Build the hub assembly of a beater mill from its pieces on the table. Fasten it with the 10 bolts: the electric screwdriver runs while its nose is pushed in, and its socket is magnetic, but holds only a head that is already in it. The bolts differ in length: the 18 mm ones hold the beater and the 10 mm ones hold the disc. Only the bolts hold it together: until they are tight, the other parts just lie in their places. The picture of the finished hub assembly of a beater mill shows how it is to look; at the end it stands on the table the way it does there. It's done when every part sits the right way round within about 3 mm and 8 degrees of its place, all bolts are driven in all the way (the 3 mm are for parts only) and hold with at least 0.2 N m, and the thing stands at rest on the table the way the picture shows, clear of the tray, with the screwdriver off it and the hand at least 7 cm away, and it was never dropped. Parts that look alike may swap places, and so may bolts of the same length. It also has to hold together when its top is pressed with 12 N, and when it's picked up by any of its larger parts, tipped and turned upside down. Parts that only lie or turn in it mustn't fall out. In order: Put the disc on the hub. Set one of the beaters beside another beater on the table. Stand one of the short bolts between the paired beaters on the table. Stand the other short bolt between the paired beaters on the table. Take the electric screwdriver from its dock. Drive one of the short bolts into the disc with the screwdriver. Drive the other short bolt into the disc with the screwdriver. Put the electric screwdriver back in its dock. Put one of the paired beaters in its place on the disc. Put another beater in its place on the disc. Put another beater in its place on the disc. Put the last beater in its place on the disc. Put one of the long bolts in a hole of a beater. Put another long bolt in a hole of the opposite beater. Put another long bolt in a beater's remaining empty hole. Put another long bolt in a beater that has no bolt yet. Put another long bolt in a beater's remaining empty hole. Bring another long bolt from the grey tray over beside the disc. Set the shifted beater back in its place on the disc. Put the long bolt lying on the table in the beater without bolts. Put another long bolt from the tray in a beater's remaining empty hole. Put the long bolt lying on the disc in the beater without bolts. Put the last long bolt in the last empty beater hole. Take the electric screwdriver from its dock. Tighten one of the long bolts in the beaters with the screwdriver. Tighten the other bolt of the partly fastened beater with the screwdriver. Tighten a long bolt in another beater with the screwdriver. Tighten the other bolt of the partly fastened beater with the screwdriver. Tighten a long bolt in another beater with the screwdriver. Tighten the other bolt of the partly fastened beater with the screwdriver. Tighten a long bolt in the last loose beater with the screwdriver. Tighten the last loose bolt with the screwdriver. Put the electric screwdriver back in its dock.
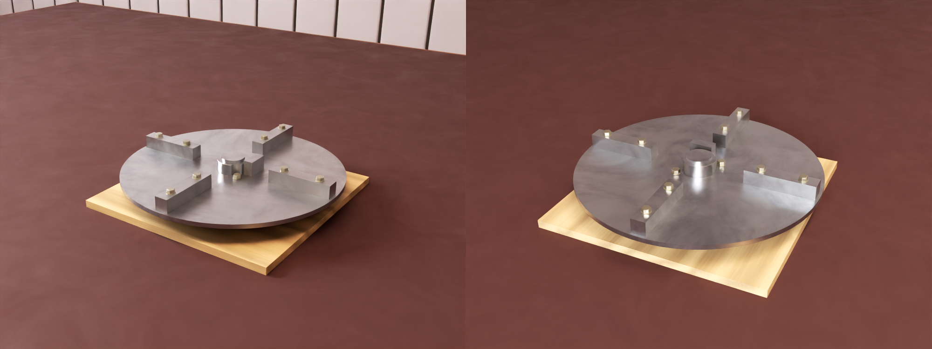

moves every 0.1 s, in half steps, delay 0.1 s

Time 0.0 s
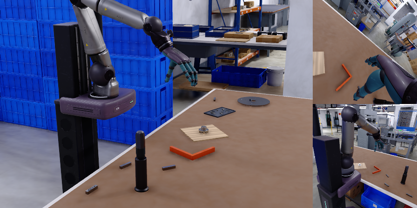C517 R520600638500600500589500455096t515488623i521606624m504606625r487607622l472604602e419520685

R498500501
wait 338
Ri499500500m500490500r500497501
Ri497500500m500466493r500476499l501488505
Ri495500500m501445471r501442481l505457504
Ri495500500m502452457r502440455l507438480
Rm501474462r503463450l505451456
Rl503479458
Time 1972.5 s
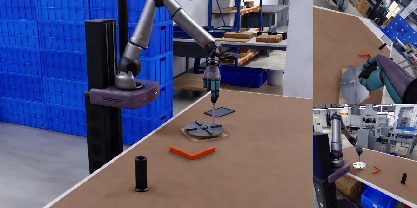C517 R562632697501600492479493403019t515531623i523563624m506567624r490543556l478542550e500525743

R498498497500544500500
R498498497500542500500
R499498496500542500500
R498498497500542500500
R498498497502544499500
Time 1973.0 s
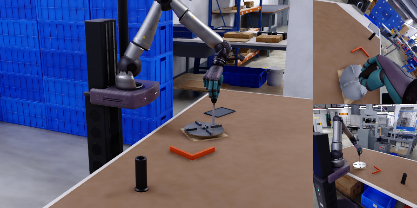C517 R562632697498600492448492415019t515531623i523563624m506567624r490543556l478542550e508529743

R496498498500544500500
R498498497500544500500
R498498497500536500500
hold
R497498499
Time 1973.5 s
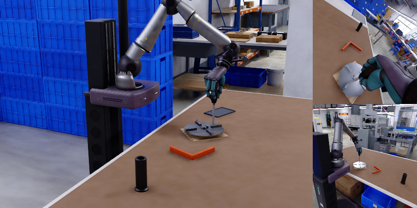C517 R562632696496600493423493437019t515531623i523563624m506567624r490543556l478542550e515533743

hold
hold
hold
hold
hold
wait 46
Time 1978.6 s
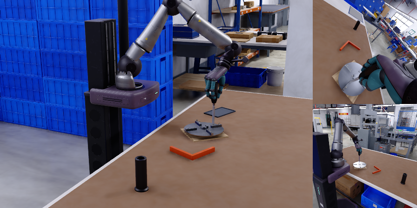C517 R562632696496600493421493439019t515531623i523563624m506568624r490543556l478542550e515534743

hold
hold
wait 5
R497500499
R497502499
hold
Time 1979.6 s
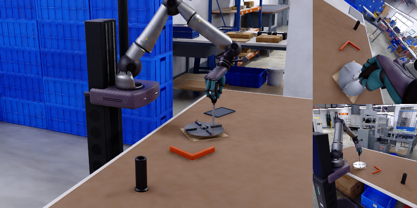C517 R562632696496600493421493439019t515531623i523563624m506568624r490543556l478542550e515534743

R497504499
R497506499
R497508499
hold
R497508499
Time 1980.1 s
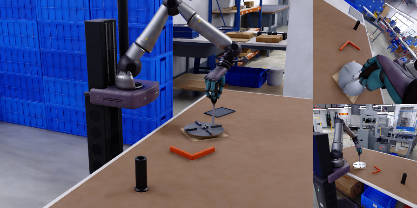C517 R562633696496600493421493439019t515531623i523563624m506568624r490543556l478542550e516534743

hold
R497508499
R499506498
R499508498
R498506501
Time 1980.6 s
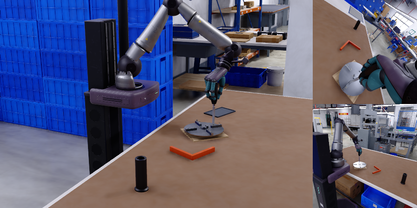C517 R562634696496600493421493439019t515531623i523563624m506568624r490543556l478542550e516534743

hold
R497506502
R496506501
hold
R494506499
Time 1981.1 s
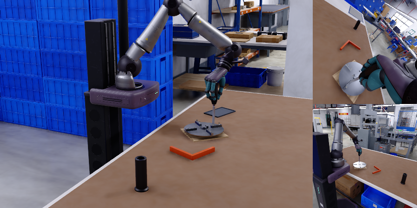C517 R562634697496600493421493439019t515531623i523563624m506568624r490543556l478542550e516535743

R496506498
hold
hold
hold
R498506501
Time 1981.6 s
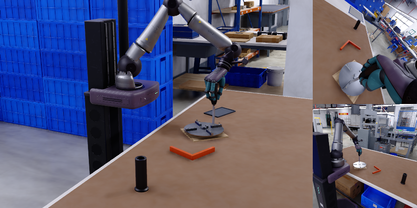C517 R562634696496600493421493439019t515531623i523563624m506568624r490543556l478542550e516534743

hold
hold
R497506499
hold
hold
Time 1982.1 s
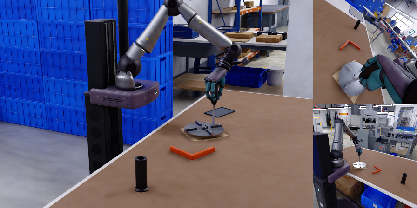C517 R562634697496600493421493439019t515531623i523563624m506568624r490543556l478542550e516535743

R497506499
hold
hold
R497506499
hold
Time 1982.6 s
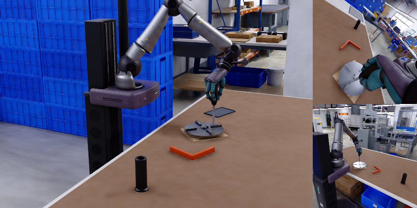C517 R562635697496600493421493439019t515531623i523563624m506568624r490543556l478542550e516535743

hold
hold
Rt502527489m499482492
hold
hold
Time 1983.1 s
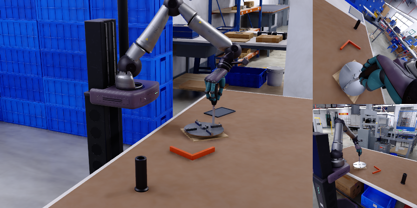C517 R562635696496600493421493439019t515531623i523563624m506567624r490543556l478542550e516535743

R497506499
hold
hold
hold
R496506501
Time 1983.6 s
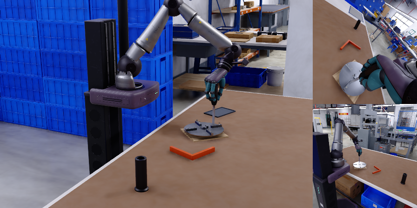C517 R562635696496600493421493439019t515531623i523563624m505567624r490543556l478542550e517535743

hold
R497506502
R498506501
hold
hold
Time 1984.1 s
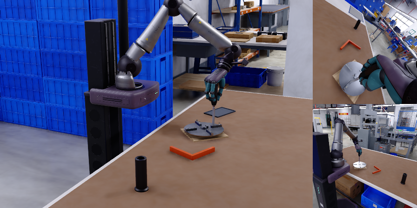C517 R562635697496600493421493439019t515531623i523563624m505567624r490543556l478542550e517535743

hold
hold
R497506499
Rt506528489i499494498m500482492
Rt508528489
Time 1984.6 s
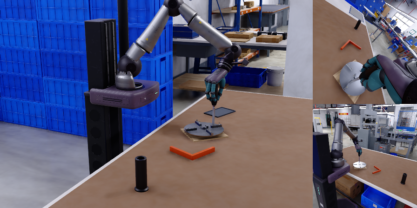C517 R563635696497600493422493438019t510530623i523561624m506568624r490543556l478542550e517535743

Ri499492498
R497506499m499483493
R497506499500502500500
Ri498492497
R497506499
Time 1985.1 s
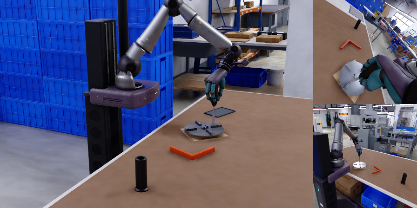C517 R562635697496600494421493439019t515530623i523562624m507567624r490543556l478542550e517535743

hold
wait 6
R497504499
R496500498
R496498498
R497494499
